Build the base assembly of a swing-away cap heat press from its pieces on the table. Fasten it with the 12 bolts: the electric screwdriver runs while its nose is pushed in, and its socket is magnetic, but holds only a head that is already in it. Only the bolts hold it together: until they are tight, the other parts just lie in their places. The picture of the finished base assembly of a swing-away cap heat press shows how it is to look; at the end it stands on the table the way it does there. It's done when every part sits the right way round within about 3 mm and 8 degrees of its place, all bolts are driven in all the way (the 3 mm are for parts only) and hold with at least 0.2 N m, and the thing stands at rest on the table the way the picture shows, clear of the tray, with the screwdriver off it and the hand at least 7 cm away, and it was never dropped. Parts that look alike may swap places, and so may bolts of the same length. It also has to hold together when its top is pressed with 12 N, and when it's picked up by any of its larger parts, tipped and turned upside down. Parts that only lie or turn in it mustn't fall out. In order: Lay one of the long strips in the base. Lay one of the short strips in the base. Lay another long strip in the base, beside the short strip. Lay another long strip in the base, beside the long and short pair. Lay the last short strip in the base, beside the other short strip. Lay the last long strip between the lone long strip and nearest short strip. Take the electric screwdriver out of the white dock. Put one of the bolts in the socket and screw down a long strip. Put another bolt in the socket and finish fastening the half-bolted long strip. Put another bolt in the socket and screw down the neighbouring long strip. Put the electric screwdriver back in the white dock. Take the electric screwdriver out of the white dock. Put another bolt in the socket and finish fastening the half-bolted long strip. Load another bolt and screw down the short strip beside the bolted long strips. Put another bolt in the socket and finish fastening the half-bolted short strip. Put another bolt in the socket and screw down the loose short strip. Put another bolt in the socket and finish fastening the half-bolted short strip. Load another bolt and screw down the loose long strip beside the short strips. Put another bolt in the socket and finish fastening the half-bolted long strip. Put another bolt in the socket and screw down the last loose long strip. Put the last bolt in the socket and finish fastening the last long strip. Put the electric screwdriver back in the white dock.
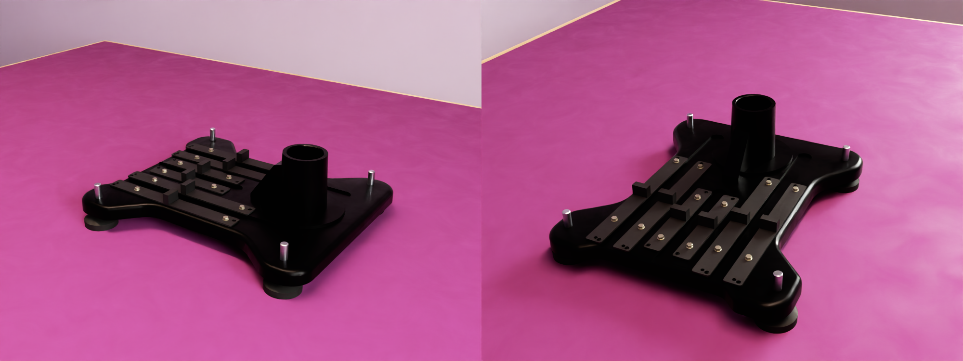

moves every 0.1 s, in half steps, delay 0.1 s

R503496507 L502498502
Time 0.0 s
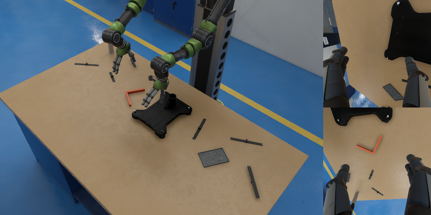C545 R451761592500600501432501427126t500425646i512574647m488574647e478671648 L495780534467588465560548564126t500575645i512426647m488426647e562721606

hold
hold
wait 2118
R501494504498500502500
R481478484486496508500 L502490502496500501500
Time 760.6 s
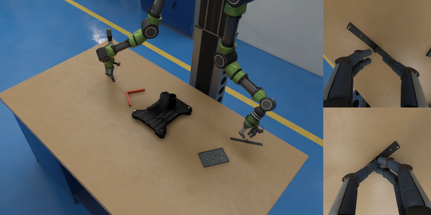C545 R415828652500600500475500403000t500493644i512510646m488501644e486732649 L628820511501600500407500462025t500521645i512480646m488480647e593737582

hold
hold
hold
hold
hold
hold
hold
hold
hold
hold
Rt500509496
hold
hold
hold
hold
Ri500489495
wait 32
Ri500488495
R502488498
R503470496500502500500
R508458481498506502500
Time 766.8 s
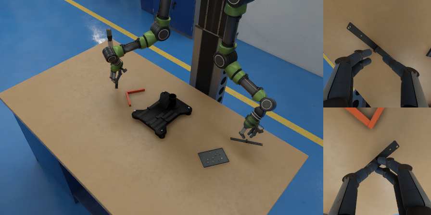C545 R431814617488598487445482418000t500493644i512509646m488500644e503736648 L628821511501600500407500462025t500521645i512480646m488480647e593737582

R556490401487530506500
R562490400487532502500
R566490399488532500500
R570486401491532496500
R569484403491532494500t500508496
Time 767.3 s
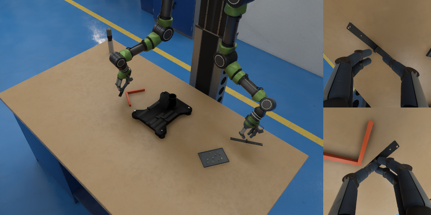C545 R443811594480596483428473435000t500493644i512509646m488500644e506736647 L628821511501600500407500462025t500521645i512480646m488480647e593737582

R569480405493532493500
R571478408495532493500
R576480411498532489500
R582484412501532486500
R591492416503530482500
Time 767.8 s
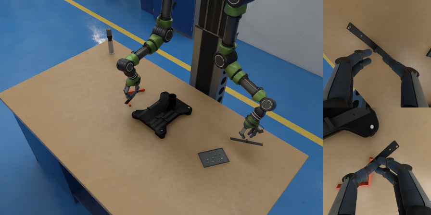C545 R458807573479597485414475456000t500493644i512509646m488500644e506736642 L628821511501600500407500462025t500521645i512480646m488480647e593737582

R600500423506528479500
R604506434510524478500
R607510443512522478500
R596512455512518480500
R582516467510516481500
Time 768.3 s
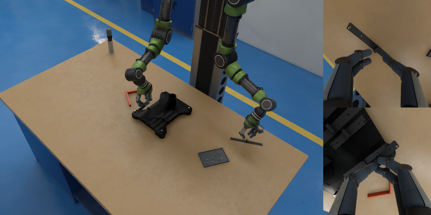C545 R480808557491599494404490473000t500493644i512509646m488500644e504734632 L628821511501600500407500462025t500521645i512480646m488480647e593737582

R557520480507512487500
R534526490
R515522497501502496500
R506514501
R502506502500500498500
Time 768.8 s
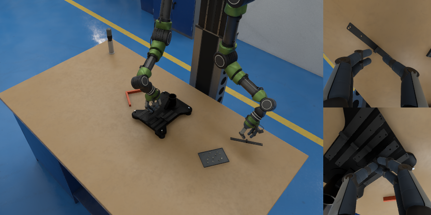C545 R493812552499600500402499481000t500493644i512509646m488500644e504732626 L628821511500600500407500462025t500521645i512480646m488480647e593737582

R500500502
hold
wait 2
Rt500508497
hold
hold
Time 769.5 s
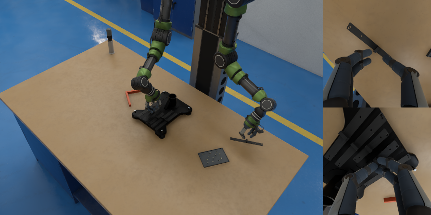C545 R493813552500600501402500481000t500493644i512509646m488500644e504732626 L628821511500600500407500462025t500521645i512480646m488480647e593737582

hold
Rt500509496
hold
hold
hold
hold
hold
hold
hold
hold
hold
hold
hold
hold
hold
hold
hold
hold
hold
hold
hold
hold
hold
hold
hold
hold
hold
hold
hold
hold
hold
hold
hold
hold
hold
hold
hold
hold
hold
Ri500488494
hold
hold
hold
hold
hold
hold
hold
hold
hold
hold
hold
hold
hold
hold
hold
hold
hold
hold
hold
hold
hold
hold
hold
hold
hold
hold
hold
hold
hold
hold
hold
hold
hold
hold
hold
hold
hold
hold
hold
hold
hold
hold
hold
hold
hold
hold
hold
hold
hold
hold
hold
hold
hold
hold
hold
hold
hold
hold
hold
hold
hold
hold
hold
hold
hold
hold
hold
hold
hold
hold
hold
hold
Ri500489495
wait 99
R500502502498502500500
R500506502496504499500
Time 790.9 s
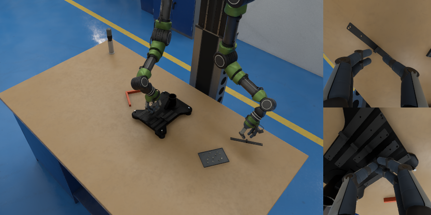C545 R493813552500600501402500481000t500492644i512508646m488500644e504732626 L628821511500600500407500462025t500521645i512480646m488480647e593737582

R502510502496506499500
R502512502496506499500
R502512502
R499512504
R500512502
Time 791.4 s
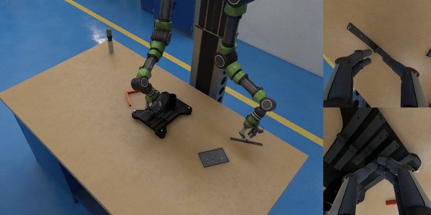C545 R493816552500600498401500484000t500492644i512508646m488500644e504732627 L628821511500600500407500462025t500521645i512480646m488480647e593737582

R500512502
R500510502
R500508502
R500508502
hold
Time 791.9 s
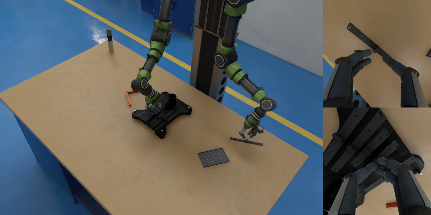C545 R493818552500600498401500484000t500492644i512508646m488500644e504732626 L628821511500600500407500462025t500521645i512480646m488480647e593737582

R500504502
R500502502
R500502502
R502502502
R502502502
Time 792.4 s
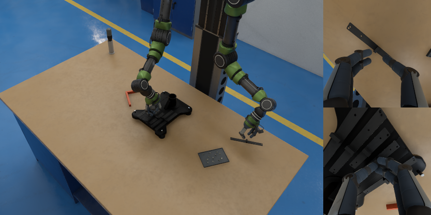C545 R493820552500600498401500484000t500492644i512508646m488500644e504732625 L628821511500600500407500462025t500521645i512480646m488480647e593737582

R502504502
hold
R500504502
R500498502t500508497
hold
hold
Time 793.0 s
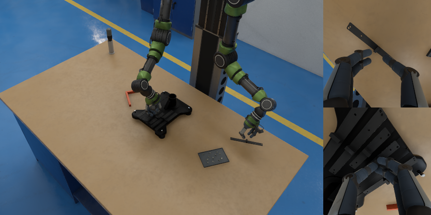C545 R493820552500600498401500484000t500493644i512509646m488500644e503732625 L628821511500600500407500462025t500521645i512480646m488480647e593737582

hold
hold
hold
hold
hold
hold
hold
hold
hold
hold
hold
hold
hold
hold
hold
hold
hold
hold
hold
hold
hold
hold
hold
hold
hold
hold
hold
hold
hold
hold
hold
hold
hold
Rt500509496
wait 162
Rt500507497i500491497m500496499
Rt500503499i500497499m500499500
Rt500499500i500501500m500501500
R500500502t500498500i500502500m500502500
Rt500497500i500503500m500503500
Rt500496500i500504500m500504500
Rt500491500i500508500m500512501
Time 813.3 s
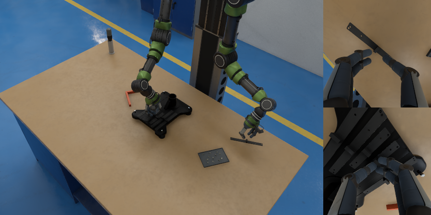C545 R493820552500600498401500484000t500490645i512511646m488503645e504732625 L628821511500600500407500462025t500521645i512480646m488480647e593737582

Rt500490501i500509500m500512501
Rt500490501i500509500m500511501
Rt500492501m500506501
Rt500494501i500499501
Rm500502501
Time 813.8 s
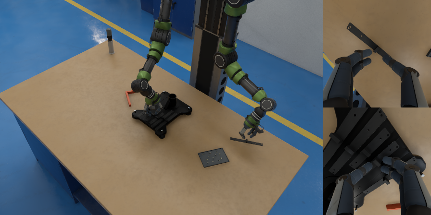C545 R493820552500600498401500484022t500480645i512521646m488515646e503732625 L628821511500600500407500462025t500521645i512480646m488480647e593737582

Ri500496501
Rt500500499i500498499m500499500
Rt500511496i500491497m500492497
Rt500520492i500485494m500486494
Rt500521492i500485494m500485494
Rm500491496
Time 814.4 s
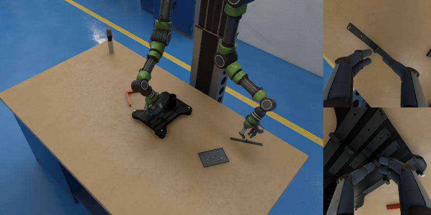C545 R493820552500600498401500484002t500490641i512510644m488508643e504732625 L628821511500600500407500462025t500521645i512480646m488480647e593737582

Rt500504500i500495499m500496500
Rt500498502i500498500m500501502
Rt500495504i500500501m500504503
Ri500499500m500503502
Rt500496502i500500501m500503502
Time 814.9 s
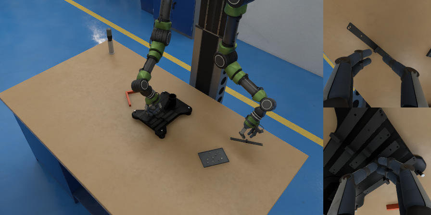C545 R493820552500600498401500484000t500491642i512510645m488505644e504732625 L628821511500600500407500462025t500521645i512480646m488480647e593737582

Rt500498501m500502502
Rt500498501i500501501m500502501
Rt500496501i500505501m500508501
Rt500494502i500506501m500509501
hold
Rt500495502m500505501
Rt500496501
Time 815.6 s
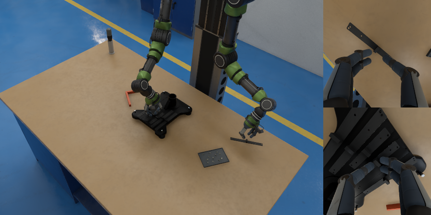C545 R493820552500600498401500484013t500484645i512515646m488515646e503732625 L628821511500600500407500462025t500521645i512480646m488480647e593737582

Rt500496501
Rt500496501
Rt500496501
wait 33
Rt500496502
hold
hold
hold
Rt500496501
hold
hold
hold
hold
Rt500496500
hold
hold
Rt500498501
hold
Rt500499501
hold
Rt500499500
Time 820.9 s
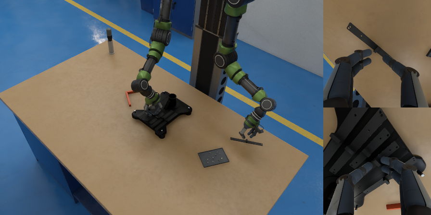C545 R493819552501600498401500484019t500481646i512517646m488517647e503732625 L628821511500600500407500462025t500521645i512480646m488480647e593737582

Rt500500501
hold
Rt500500501
hold
Rt500500499
hold
hold
Rt500501500
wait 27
Rt500500501
hold
hold
hold
hold
hold
hold
hold
hold
hold
Rt500500499
hold
hold
hold
hold
hold
hold
Rt500500501
hold
hold
hold
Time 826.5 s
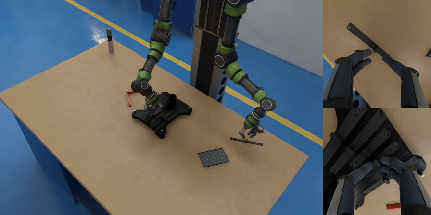C545 R493820552501600498401500484018t500482645i512516646m488517647e503732625 L628821511500600500407500462025t500521645i512480646m488480647e593737582

hold
hold
hold
hold
hold
hold
hold
hold
hold
hold
hold
Rt500500499
hold
hold
hold
hold
Rt500500501
hold
Ri500501501
hold
hold
hold
Ri500500499
hold
hold
hold
hold
Ri500500501
hold
hold
hold
hold
hold
hold
hold
Ri500500499
hold
hold
hold
Ri500500501
hold
hold
hold
hold
hold
hold
Ri500500499
hold
hold
hold
Ri500500501
hold
hold
hold
hold
hold
hold
Ri500500499
hold
hold
hold
Ri500500501
Rt500499500
hold
hold
hold
hold
Ri500501500
hold
hold
hold
hold
hold
Ri500501500
hold
Rt500500501
hold
Ri500499500
Ri500499500
hold
hold
Rt500499500
hold
hold
hold
hold
hold
hold
hold
hold
hold
hold
hold
hold
hold
hold
hold
hold
hold
hold
hold
hold
Rt500499500
hold
hold
hold
hold
hold
hold
hold
hold
hold
hold
hold
hold
Rt500500501
hold
hold
hold
hold
Rt500499500
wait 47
L502504502t500494498i500504499m500505499
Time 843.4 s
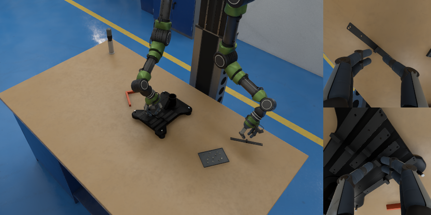C545 R493820552501600498401500484018t500482645i512517647m488517647e503732625 L628821511500600500407500462025t500521645i512480646m488480647e593737582

L502508502t500487495i500510497m500510497
L502512500t500480491i500516494m500516494
L502512500t500483493i500514495m500514495
L502512500t500509505i500494503m500494503
L502512502
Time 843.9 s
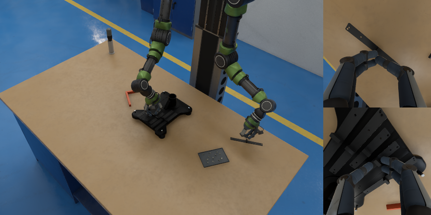C545 R493820552501600498401500484018t500482645i512517647m488517647e503732625 L628823511500600500407500462000t500504638i512493642m488493642e594737581

L500512502m500489504
Rt500499500 L499514504
L500512502t500502500
L500512502
L500510502
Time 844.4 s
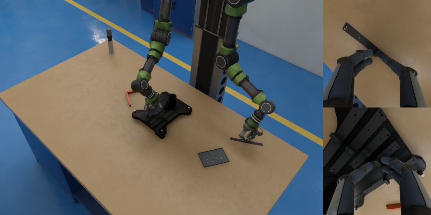C545 R493820552501600498401500484018t500482645i512517647m488517647e503732625 L629826511500600500407500462020t500519646i512482647m488482647e594737580

L500510502
L500506502
Rt500499501 L500506502
L500504502
L502504502
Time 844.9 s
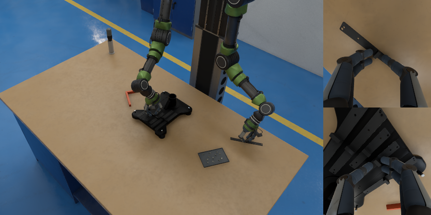C545 R493820552500600498401500484018t500482645i512517647m488517647e503732625 L628828511500600500407500462020t500519645i512482647m488482647e595737579

hold
R500500502 L500498502
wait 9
Lt500499500i500502500m500502500
Lt500495500i500505500m500505500
Rt500500499
